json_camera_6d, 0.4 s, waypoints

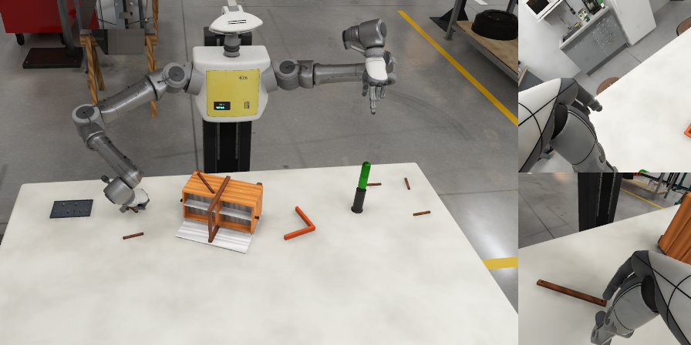R -490 136 1936, -39 57 72, 72 -30 62, 9, tips 17 33 122, 18 69 124, 7 47 80, -11 44 71. L 372 -242 1726, -5 79 61, -15 -61 78, 73, tips 9 10 133, 16 -110 135, 6 -47 81, -11 -43 72. Base. Camera 1333, 5 -80 -60
{"right": {"position": [-0.490, 0.136, 1.936], "rotation": [-0.573, -0.764, 0.295, 0.721, -0.300, 0.625], "gripper": 0.009, "thumb": [0.017, 0.033, 0.122], "index": [0.018, 0.069, 0.124], "middle": [0.007, 0.047, 0.080], "ring": [-0.011, 0.044, 0.071]}, "left": {"position": [0.372, -0.242, 1.726], "rotation": [-0.988, 0.053, -0.147, -0.149, -0.606, 0.781], "gripper": 0.073, "thumb": [0.009, 0.010, 0.133], "index": [0.016, -0.110, 0.135], "middle": [0.006, -0.047, 0.081], "ring": [-0.011, -0.043, 0.072]}, "base": [0.000, 0.000, 0.000]}

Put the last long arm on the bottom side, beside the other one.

{"right": {"position": [-0.515, 0.119, 1.980], "rotation": [-0.573, -0.764, 0.295, 0.721, -0.300, 0.625], "gripper": 0.000, "thumb": [0.017, 0.039, 0.121], "index": [0.019, 0.062, 0.121], "middle": [0.007, 0.047, 0.074], "ring": [-0.011, 0.044, 0.066]}, "left": {"position": [0.372, -0.243, 1.726], "rotation": [-0.988, 0.053, -0.147, -0.149, -0.606, 0.782], "gripper": 0.073, "thumb": [0.009, 0.010, 0.133], "index": [0.016, -0.112, 0.135], "middle": [0.007, -0.047, 0.081], "ring": [-0.011, -0.043, 0.072]}, "base": [0.000, 0.000, 0.000]}
